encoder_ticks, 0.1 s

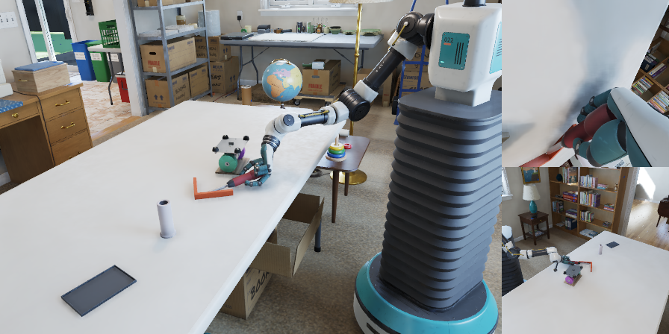R joints 24 23 69 57 -48 -157, 632 -377 36, 94 -19 -28, -1 81 -59, 22, tips 15 30 124, 24 66 125, 6 69 125, -10 43 56, -22 42 50. Torso joints 357. Base. Camera 1350 684 682, -52 -74 -43, -81 59 -4
2319,2308,2832,2696,1500,257,22,15,30,124,24,66,125,6,69,125,-10,43,56,-22,42,50,357,0,0,2048

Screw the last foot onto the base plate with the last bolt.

2329,2308,2819,2701,1496,248,8,16,48,118,22,56,122,6,58,121,-10,43,56,-21,41,51,357,0,0,2048
